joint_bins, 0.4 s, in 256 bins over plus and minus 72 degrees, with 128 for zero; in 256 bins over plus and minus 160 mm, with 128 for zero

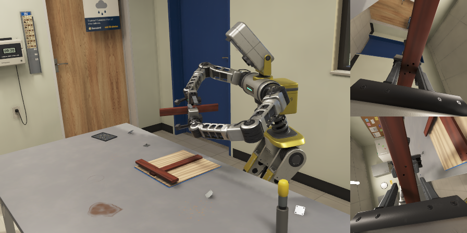R joints 105 49 -116 113 12 28 -15, 404 1 1021, 1 98 -20, -1 -20 -98, 58. L joints 68 48 -84 99 10 43 -25, 440 14 1018, 0 -98 20, 1 20 98, 40. Torso joints 350. Base. Camera 739 1806 1529, -12 -95 -29, -99 14 -5

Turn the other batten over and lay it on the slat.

128 128 128 128 128 128 128 42 128 128 128 128 128 128 128 69 128 128 128 128
